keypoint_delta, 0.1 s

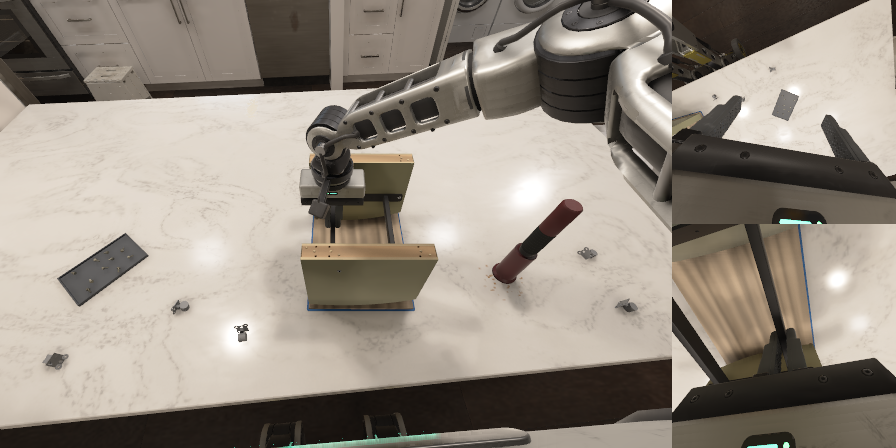R -6 459 356, 0 100 0, -100 0 0, 9. L -536 110 177, -2 99 -14, -87 5 49, 110. Base. Head -4 53. Camera 1306, 0 80 60, 100 0 0

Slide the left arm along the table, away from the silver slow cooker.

R500500503491500499509500500 L497566492527508521472488455 B500500500 E500500
